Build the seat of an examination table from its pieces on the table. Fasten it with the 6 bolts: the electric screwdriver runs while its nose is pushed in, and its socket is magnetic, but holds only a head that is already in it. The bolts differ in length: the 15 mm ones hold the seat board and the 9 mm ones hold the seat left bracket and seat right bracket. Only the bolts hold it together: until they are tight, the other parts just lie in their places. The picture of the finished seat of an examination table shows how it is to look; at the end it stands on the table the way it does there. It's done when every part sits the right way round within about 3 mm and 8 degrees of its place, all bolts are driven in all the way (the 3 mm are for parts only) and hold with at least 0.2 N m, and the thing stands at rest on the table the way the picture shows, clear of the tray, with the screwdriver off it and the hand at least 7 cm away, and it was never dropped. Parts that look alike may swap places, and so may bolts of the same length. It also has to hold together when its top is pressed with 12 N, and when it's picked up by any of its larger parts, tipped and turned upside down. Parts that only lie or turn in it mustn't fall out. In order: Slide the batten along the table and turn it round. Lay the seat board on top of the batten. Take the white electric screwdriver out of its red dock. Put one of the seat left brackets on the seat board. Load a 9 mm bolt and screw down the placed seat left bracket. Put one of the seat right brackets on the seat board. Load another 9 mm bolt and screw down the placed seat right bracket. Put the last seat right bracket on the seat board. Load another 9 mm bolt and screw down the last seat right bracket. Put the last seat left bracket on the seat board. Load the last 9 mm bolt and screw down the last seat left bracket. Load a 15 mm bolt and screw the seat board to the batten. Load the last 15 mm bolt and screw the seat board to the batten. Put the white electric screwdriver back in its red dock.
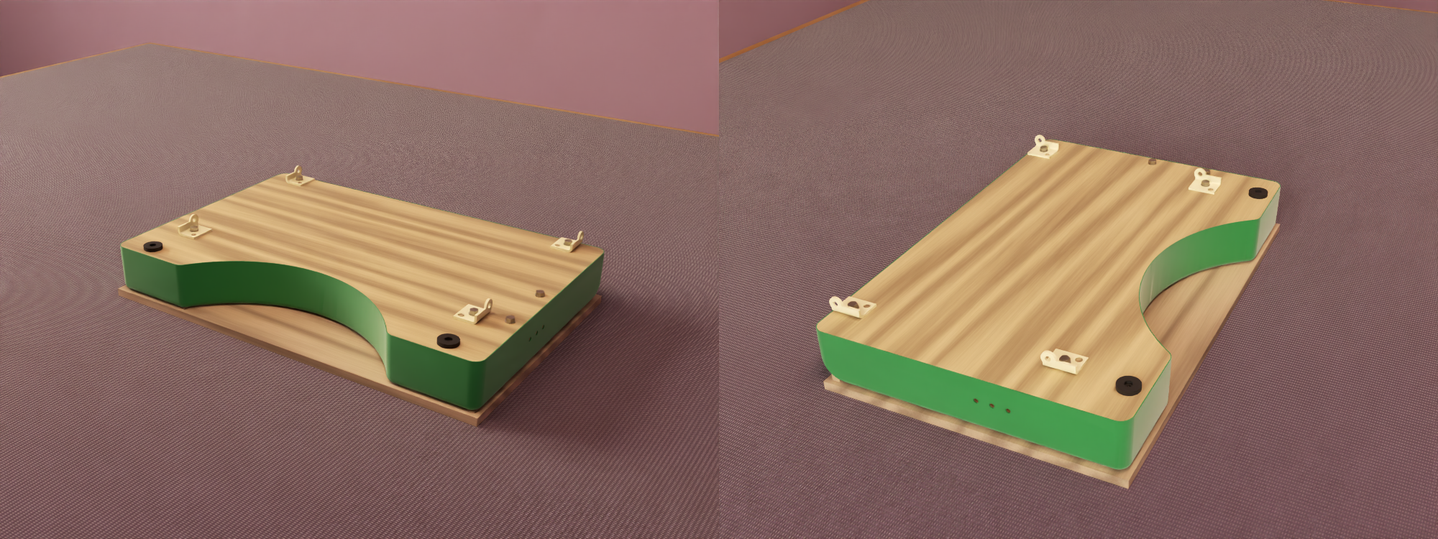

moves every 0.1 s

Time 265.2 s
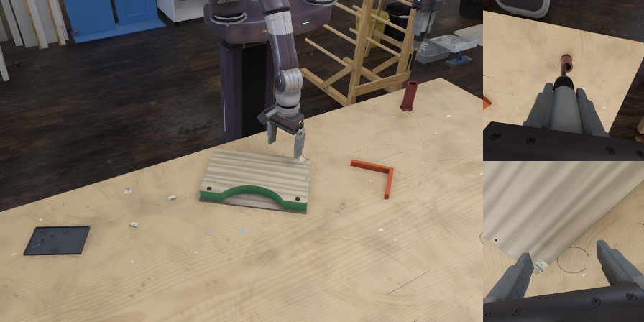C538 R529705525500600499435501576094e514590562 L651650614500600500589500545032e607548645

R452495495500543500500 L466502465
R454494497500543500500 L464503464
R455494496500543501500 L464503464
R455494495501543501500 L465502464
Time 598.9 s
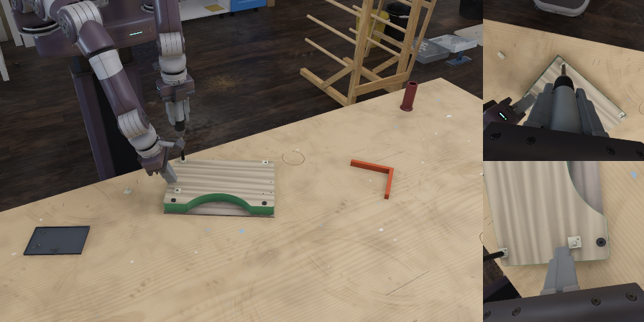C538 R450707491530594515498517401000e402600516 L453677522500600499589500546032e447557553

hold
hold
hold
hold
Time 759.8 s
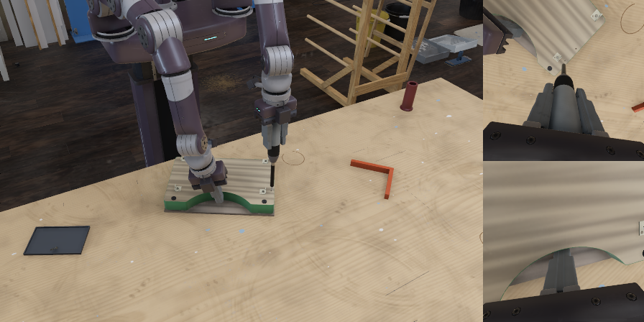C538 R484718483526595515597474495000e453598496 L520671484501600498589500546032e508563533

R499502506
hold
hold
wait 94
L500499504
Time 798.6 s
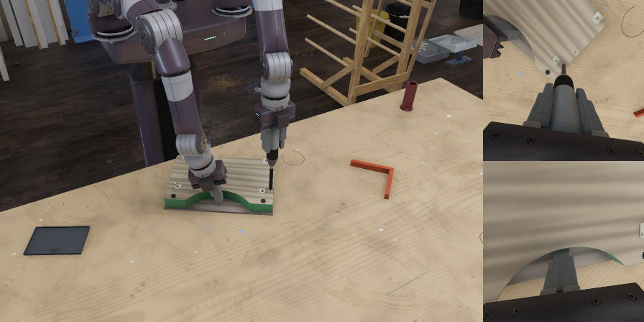C538 R483718484526595516597474495000e453599497 L520676487501600499589500546032e509566533

hold
R501505505
hold
hold
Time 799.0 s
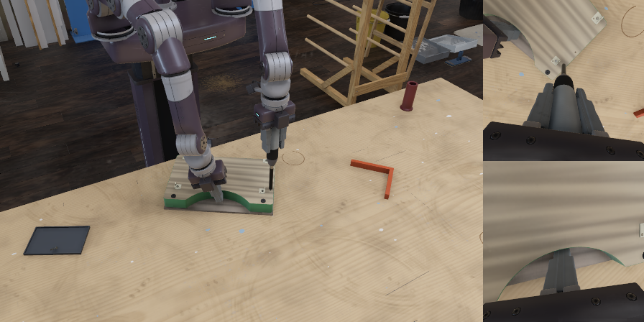C538 R483718485526595515597474495000e453599497 L520676487500600499589500546032e509566533

hold
hold
Re497509506
hold
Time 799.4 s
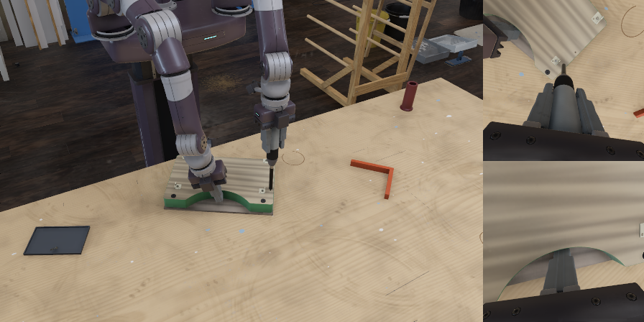C538 R483718485526595516597474495000e452599498 L520676487501600499589500546032e509566532

hold
hold
R501504504
R501503503
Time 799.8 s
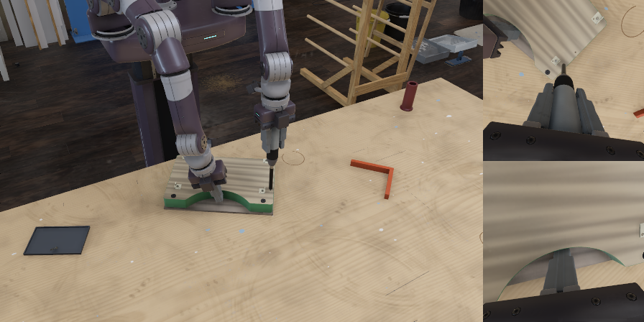C538 R483718485526595516597474495000e452600498 L520676487500600499589500546032e509566532

R501501501
R500500500
R500499499
hold
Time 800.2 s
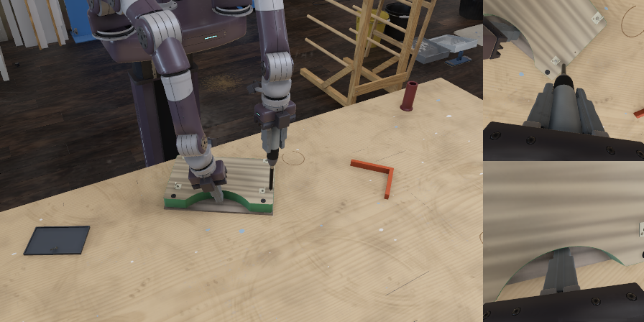C538 R483718484526595516597474495000e452600498 L520676487500600499589501546032e509566533

hold
hold
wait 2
R500499501
R500496501
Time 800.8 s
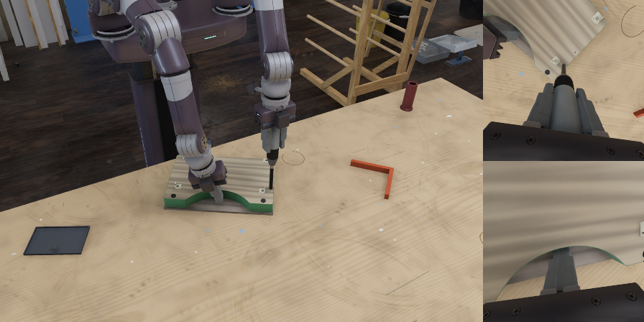C538 R483718484526595516597474495000e452600498 L520676487500600499589500546032e509565533

R500492501
R500491501
R500493502
hold
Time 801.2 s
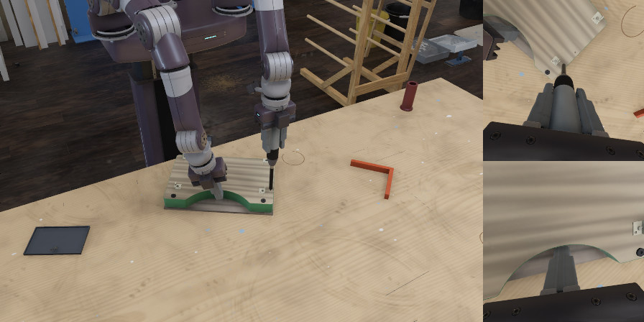C538 R483715484526595516597474495000e452597498 L520676487500600499589500546032e509565532

hold
hold
L500499501
hold
hold
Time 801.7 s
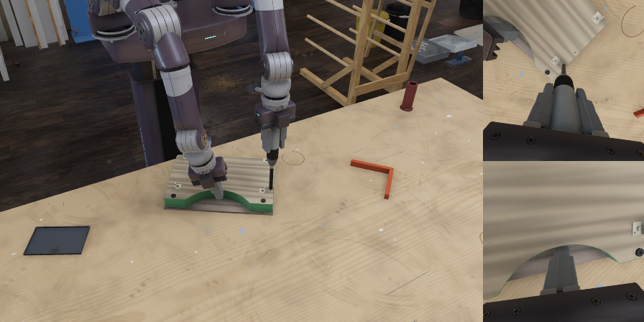C538 R483715484526595516597474495000e452597498 L520676487500600499589500546032e509565533

R499500502
R500502504
R500503505
R500504507
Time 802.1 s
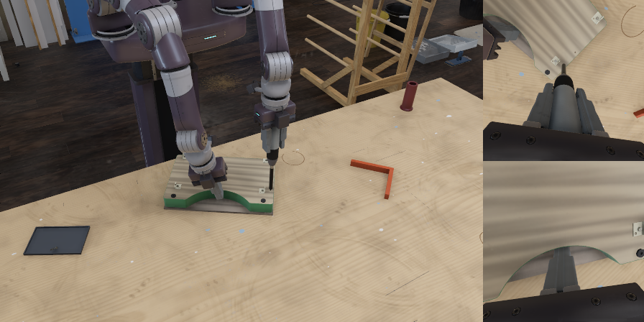C538 R484716484526595515596474495000e452597498 L520676487500600499589500546032e509565533

hold
R499501507
R499502508
hold
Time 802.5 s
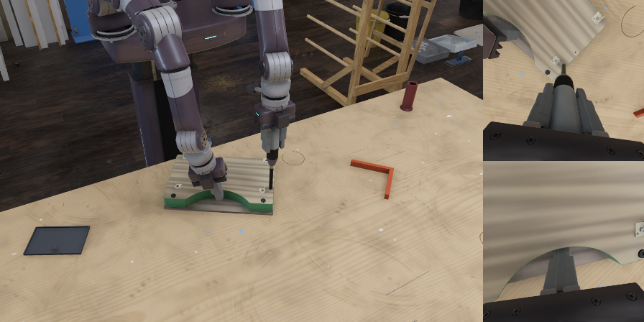C538 R483717485527595514596474495000e452597499 L520676487500600499589500546032e509565533

R500502509501499500500
R500503509
hold
hold
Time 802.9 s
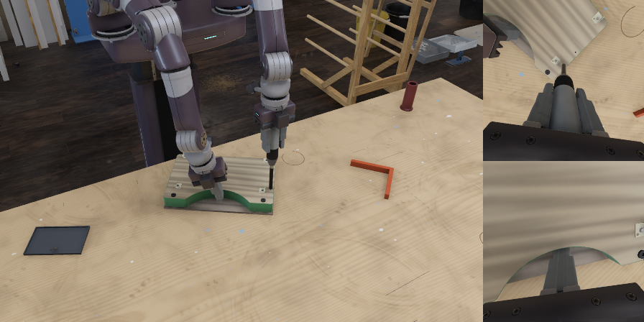C538 R484717485527595514596474495000e452597499 L520676487501600499589500546032e509565532

hold
R499503509
hold
hold
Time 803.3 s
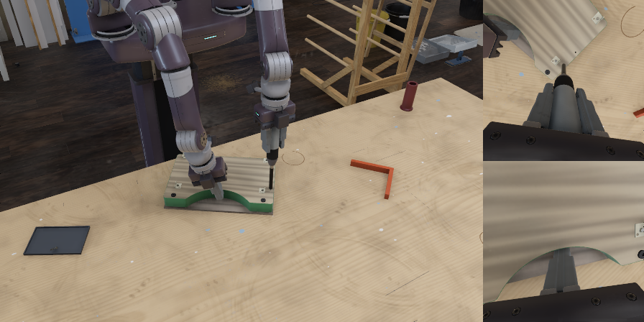C538 R484717485527595514596474495000e452597499 L520676487500600499589500546032e509565533

hold
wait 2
Re498507504
hold
hold
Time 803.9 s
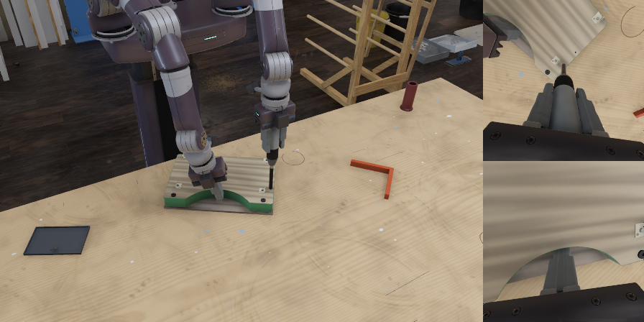C538 R484717485527595514596473495000e451598500 L520676487500600499589500546032e509565533

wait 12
R499503509
hold
hold
hold
hold
hold
hold
hold
hold
hold
hold
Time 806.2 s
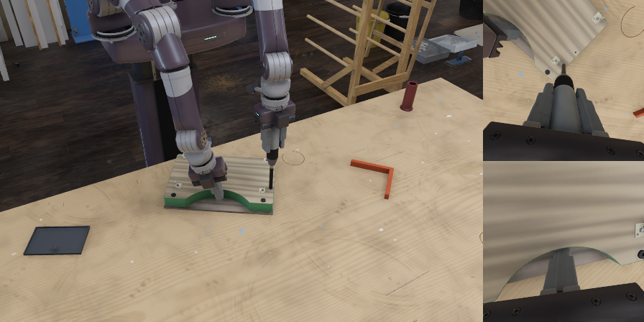C538 R484717485527595514596473495000e452598500 L520676487501600499589500546032e509565533

hold
hold
hold
hold
hold
hold
hold
hold
hold
hold
hold
hold
hold
hold
hold
hold
hold
hold
hold
hold
hold
hold
hold
hold
hold
hold
hold
hold
hold
hold
hold
hold
hold
hold
hold
hold
hold
hold
hold
hold
hold
R499504509
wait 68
L501499502
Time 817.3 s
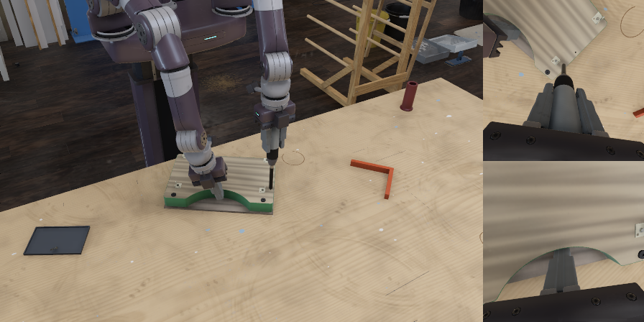C538 R484717485527595514596473495000e452598500 L520676487501600499589500546032e509565533

L500498502
L500500502
L500503502
R499501508 L500504502
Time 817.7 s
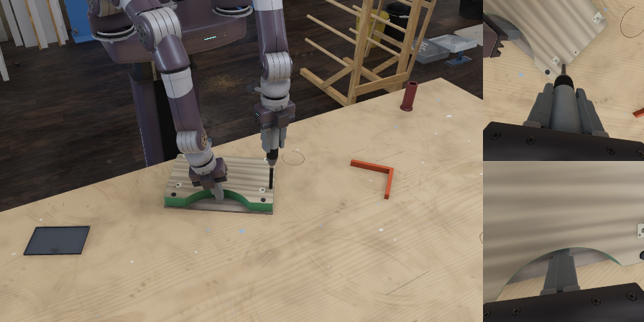C538 R484718485527595514596474495000e452599500 L520676487501600499589500546032e509565533

R499501509 L500504501
R499502509
R499503510
L500503502
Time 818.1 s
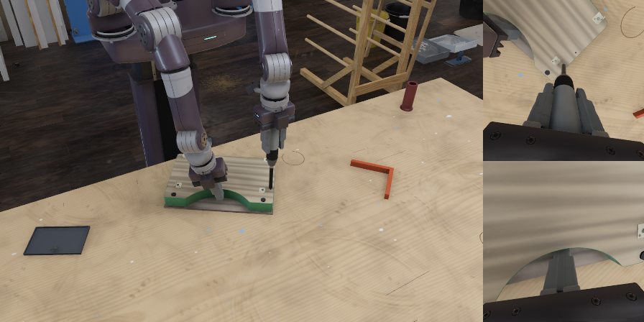C538 R484718486527595513596474495000e452599500 L520676487501600500589499546032e509566532

L500504502498499500500
L501504502498490500500
L501503501498479500500
L501503501498472500500
